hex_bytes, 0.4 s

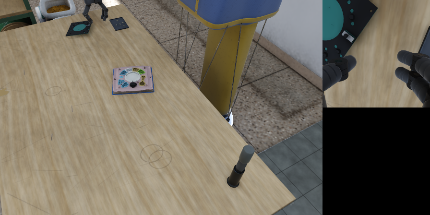R -412 861 1530, 0 100 0, 83 0 56, 65, tips 0 -44 176, 15 43 178, -15 44 178. Base. Camera 1696, 1 75 66, 100 -1 0

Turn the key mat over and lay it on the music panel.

7FF8007FF8008008009278008008008008008008008008008007BC800
